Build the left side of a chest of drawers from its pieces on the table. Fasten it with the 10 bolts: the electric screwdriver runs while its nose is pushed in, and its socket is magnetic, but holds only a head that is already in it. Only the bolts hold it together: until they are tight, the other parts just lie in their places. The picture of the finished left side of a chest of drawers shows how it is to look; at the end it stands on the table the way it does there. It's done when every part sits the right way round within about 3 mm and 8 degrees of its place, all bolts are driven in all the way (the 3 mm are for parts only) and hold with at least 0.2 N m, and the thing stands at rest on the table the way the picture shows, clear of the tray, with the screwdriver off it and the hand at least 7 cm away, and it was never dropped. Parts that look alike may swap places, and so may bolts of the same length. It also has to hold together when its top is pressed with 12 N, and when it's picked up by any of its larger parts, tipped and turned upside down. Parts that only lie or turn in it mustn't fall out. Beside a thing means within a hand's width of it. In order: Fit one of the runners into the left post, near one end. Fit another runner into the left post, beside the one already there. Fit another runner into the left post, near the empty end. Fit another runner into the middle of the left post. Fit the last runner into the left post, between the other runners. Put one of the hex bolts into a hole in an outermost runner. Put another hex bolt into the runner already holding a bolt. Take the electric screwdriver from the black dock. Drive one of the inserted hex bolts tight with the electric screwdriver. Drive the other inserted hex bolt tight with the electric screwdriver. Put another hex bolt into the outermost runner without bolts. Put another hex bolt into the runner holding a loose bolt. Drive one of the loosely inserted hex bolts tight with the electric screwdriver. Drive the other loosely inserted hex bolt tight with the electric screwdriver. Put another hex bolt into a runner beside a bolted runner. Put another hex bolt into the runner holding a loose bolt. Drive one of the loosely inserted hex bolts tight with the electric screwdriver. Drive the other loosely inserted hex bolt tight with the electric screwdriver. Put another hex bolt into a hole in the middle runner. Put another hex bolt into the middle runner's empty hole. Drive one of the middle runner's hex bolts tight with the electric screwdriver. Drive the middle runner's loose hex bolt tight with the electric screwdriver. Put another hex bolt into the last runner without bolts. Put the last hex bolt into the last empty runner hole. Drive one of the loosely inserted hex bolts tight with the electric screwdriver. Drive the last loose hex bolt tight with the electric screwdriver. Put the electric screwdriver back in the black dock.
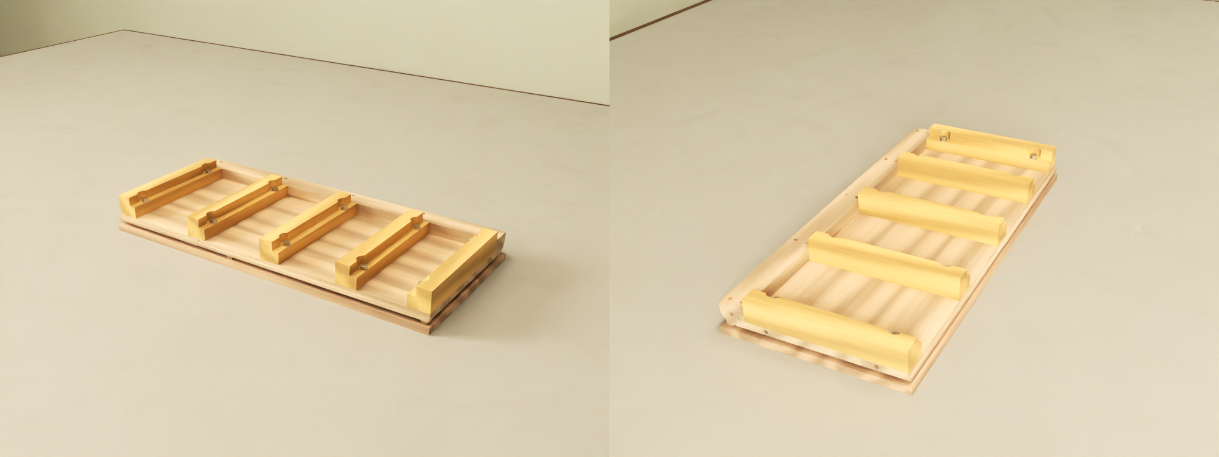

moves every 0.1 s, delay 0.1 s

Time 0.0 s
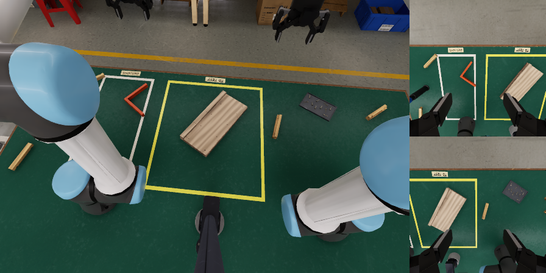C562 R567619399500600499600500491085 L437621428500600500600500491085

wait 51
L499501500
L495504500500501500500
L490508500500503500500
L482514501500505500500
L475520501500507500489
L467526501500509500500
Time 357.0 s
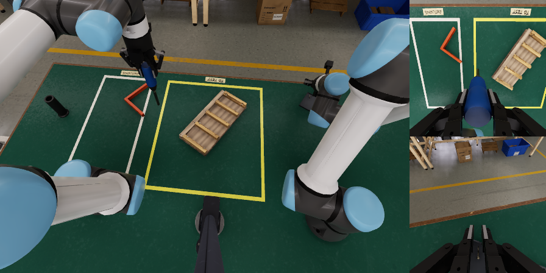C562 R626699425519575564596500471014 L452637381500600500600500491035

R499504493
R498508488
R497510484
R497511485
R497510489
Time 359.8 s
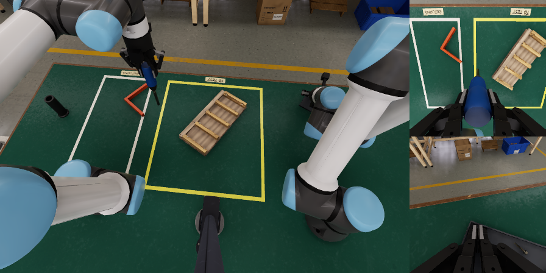C562 R624707417519575563596500471002 L452637381500600501600500491035

hold
hold
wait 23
R500500500
R500497500
R499492500
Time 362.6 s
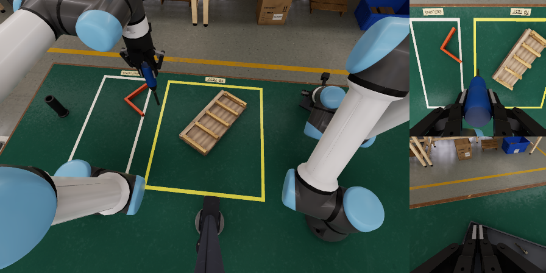C562 R624706417519575563596500471002 L452637381500600500600500491035

R498488500500500501500
R494486497498501502500
R487485494495501502500
R478489490492502504500
R469492486489502506500
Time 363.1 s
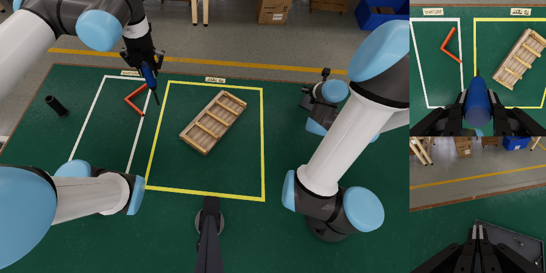C562 R618699414518579558595502469002 L452637381500600500600500491035

R461496482487502507500
R456497479485503508500
R453498478483504508500
R451498477483504509500
R452498477483503509500
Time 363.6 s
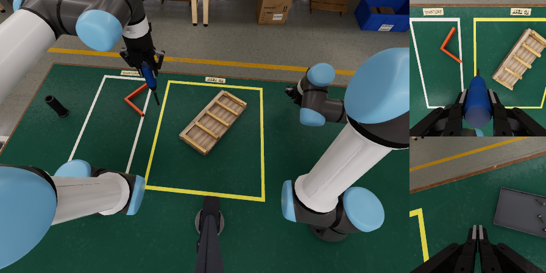C562 R595698402509594533592505462002 L452637381500600500600500491035

R452497477483503509500
R454497478484503510500
R454497479484503510500
R452498480483503510500
R452499481483504509500
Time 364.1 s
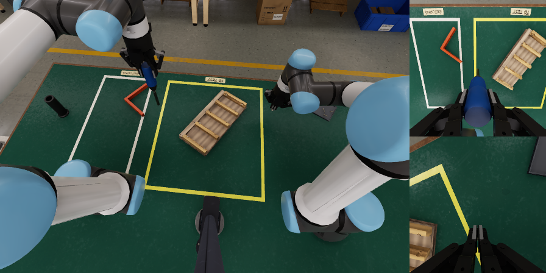C562 R568696389495600503589506455002 L452637381500600500600500491035

R452500481484504509500
R452500481484503510500
R453500481484503510500
R450501480483504510500
R450500480483504510500
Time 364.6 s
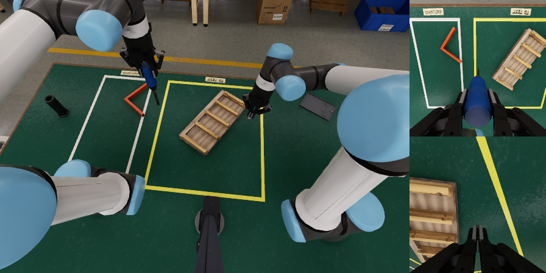C562 R542696377480594474585504447002 L452637381500600501600500491035

R450499480484504510500
R453499480485504510500
R456500480485504510500
R463502484487503509500
R472506489490502507500
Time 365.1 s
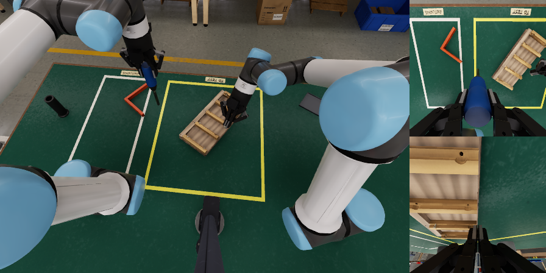C562 R518696366464580452581500441002 L452637381500600501600500491035

R482509494493502504500
R491510498496502503500
R496509500
R499507500
R500505500
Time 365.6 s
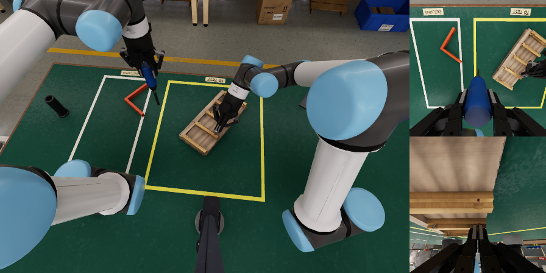C562 R513700364460575447579499439002 L452637381500600501600500491035

hold
hold
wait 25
R500501500
R500504500
R500505500
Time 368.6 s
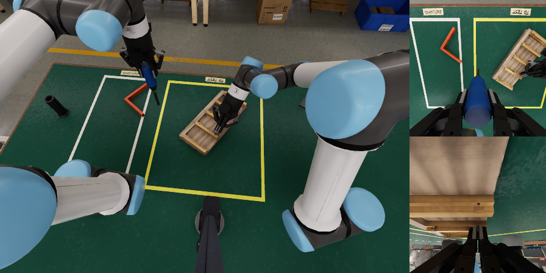C562 R513701364460575447579500439002 L452637381500600501600500491035

R500505499
R500500500
hold
hold
hold
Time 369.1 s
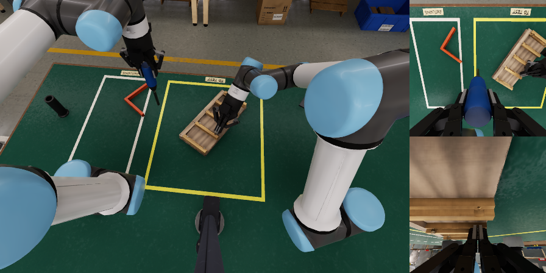C562 R513702364460575447579500439002 L452637381500600500600500491035

hold
hold
hold
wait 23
R500499499
hold
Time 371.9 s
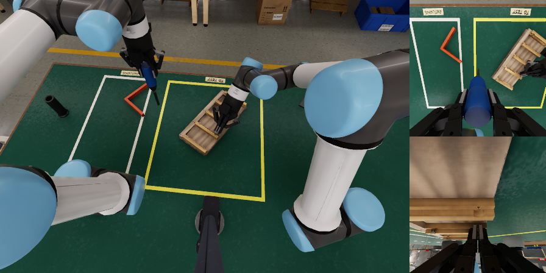C562 R513702364460575447579499439002 L452637381500600500600500491035

R500500500
R500502500
R500503500
R500503500
R500500500
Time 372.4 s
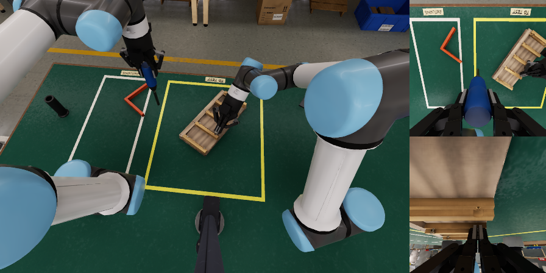C562 R513702364460574447579500439002 L452637381500600501600500491035

hold
hold
hold
hold
hold
hold
